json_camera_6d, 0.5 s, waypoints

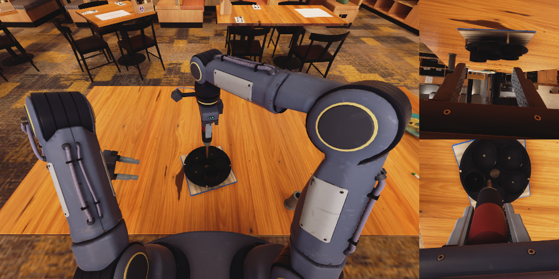R -8 -35 590, -2 64 77, -17 -76 63, 37. L -289 117 672, 83 22 51, -18 -76 62, 60. Base. Head 0 50. Camera 729, 0 -64 -77
{"right": {"position": [-0.008, -0.035, 0.590], "rotation": [-0.986, 0.118, -0.122, -0.168, -0.761, 0.626], "gripper": 0.037}, "left": {"position": [-0.289, 0.117, 0.672], "rotation": [-0.522, 0.613, 0.593, -0.183, -0.760, 0.624], "gripper": 0.060}, "base": [0.000, 0.000, 0.000], "head": [0.001, 0.878]}

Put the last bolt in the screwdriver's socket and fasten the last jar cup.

{"right": {"position": [0.055, -0.025, 0.631], "rotation": [-0.986, 0.123, -0.116, -0.168, -0.758, 0.630], "gripper": 0.001}, "left": {"position": [-0.307, 0.117, 0.667], "rotation": [-0.562, 0.599, 0.570, -0.182, -0.762, 0.621], "gripper": 0.060}, "base": [0.000, 0.000, 0.000], "head": [0.000, 0.878]}
